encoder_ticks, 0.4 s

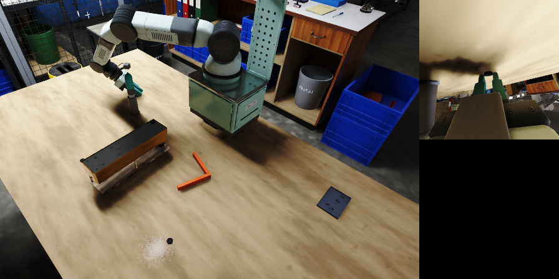R joints 51 80 -23 68 9 78 -26, 141 -442 21, -50 50 -71, -70 -71 0, 18. Camera 754 585 790, -55 -48 -68, -69 72 4
2633,2958,1783,2819,2150,2935,1757,18

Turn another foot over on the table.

2621,2897,1776,2918,2183,2821,1730,14
